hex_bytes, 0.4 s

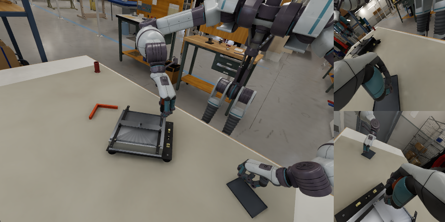R 53 437 577, 2 100 2, 37 1 -93, 22, tips 21 35 153, 34 76 154, 9 79 154. L 448 621 368, -4 100 2, 70 4 -71, 0, tips 24 -50 133, 28 -66 135, 9 -55 81. Base. Camera 652, 9 60 79, 99 -15 0

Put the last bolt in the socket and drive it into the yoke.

800800800800800800F188008008008008008008008008007E47D07406EC60765CFFF800800800800800800800800800800800800
